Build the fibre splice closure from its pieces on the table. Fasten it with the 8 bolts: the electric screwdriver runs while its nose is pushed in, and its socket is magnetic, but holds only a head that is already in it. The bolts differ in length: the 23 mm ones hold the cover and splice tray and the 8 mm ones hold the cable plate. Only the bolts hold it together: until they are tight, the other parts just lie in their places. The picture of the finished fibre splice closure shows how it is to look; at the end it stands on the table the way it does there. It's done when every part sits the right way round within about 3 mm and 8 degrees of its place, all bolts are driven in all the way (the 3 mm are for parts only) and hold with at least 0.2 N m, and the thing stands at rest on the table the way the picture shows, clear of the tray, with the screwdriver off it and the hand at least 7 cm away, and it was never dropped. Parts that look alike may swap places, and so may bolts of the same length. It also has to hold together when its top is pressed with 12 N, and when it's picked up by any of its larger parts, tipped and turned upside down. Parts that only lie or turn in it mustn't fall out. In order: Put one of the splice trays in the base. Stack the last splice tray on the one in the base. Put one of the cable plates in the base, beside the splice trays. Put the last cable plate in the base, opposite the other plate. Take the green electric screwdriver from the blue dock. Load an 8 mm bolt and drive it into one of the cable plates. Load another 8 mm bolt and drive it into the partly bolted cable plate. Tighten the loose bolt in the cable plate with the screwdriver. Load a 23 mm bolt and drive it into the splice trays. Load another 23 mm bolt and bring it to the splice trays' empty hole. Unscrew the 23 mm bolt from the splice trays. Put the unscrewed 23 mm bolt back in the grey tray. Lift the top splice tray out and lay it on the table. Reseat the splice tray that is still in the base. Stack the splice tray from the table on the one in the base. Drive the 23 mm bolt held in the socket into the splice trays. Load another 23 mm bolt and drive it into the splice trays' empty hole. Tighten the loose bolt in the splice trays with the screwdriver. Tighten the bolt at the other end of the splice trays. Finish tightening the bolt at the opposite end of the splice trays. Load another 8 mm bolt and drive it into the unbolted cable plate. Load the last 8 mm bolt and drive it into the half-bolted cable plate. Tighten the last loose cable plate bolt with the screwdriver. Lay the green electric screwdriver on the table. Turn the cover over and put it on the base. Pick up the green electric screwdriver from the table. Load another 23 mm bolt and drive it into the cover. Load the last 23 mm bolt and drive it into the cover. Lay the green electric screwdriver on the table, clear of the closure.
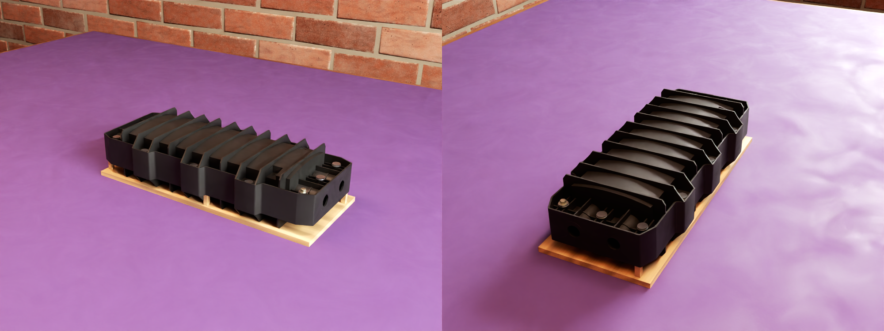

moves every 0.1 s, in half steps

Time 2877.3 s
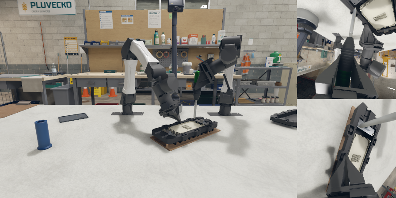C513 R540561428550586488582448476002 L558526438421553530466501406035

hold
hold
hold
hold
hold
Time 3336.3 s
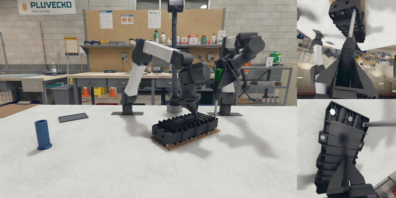C513 R557553421526595485588470464002 L576524425420559495509504401035

hold
L490480494490502506500
L496496494496500502500
L500510494502500498500
L504520494506500496500
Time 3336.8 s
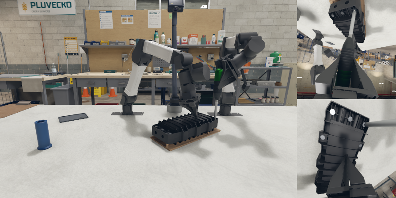C513 R557553421526595485588470464002 L576524425420559495509505401035

L508528496508500492500
L510534496510498490500
L512538498512498488500
L512538498
hold
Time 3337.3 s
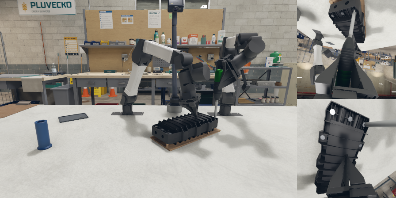C513 R557553421526595485588470464002 L577525425420560496509506401035

hold
hold
L512536500
hold
L510536500
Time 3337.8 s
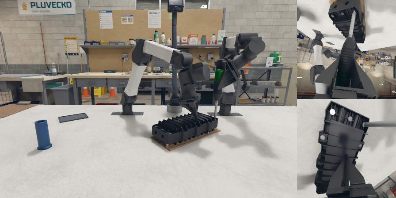C513 R557553421526595485588470464002 L577525425420560496509506401035

hold
hold
L512536498
hold
L512538498
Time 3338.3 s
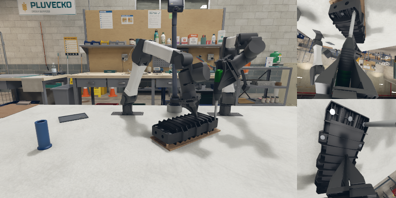C513 R557553421526595485588470464002 L577525425420560496509506401035

hold
hold
hold
hold
hold
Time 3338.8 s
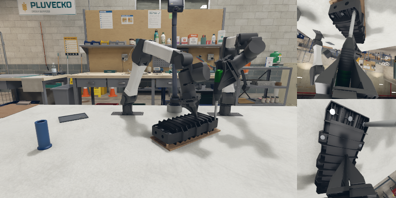C513 R557553421526595485588470464002 L577525425420560496509506401035

L512538498510498488500
hold
L512538500
hold
R478556508508502518500
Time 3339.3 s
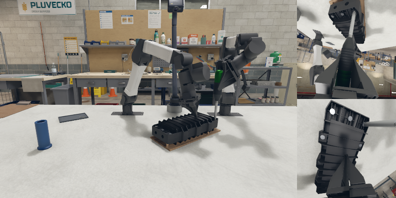C513 R557553421526595485588470464002 L576525425420560496509506401035

hold
hold
hold
L512538500
hold
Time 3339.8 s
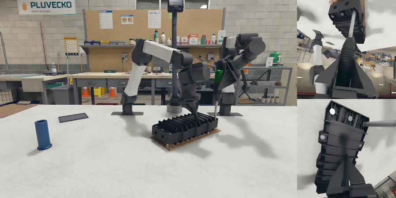C513 R557553421526595485588470464002 L576525425420560496509506401035

L512538500510498488500
hold
hold
hold
L512538500
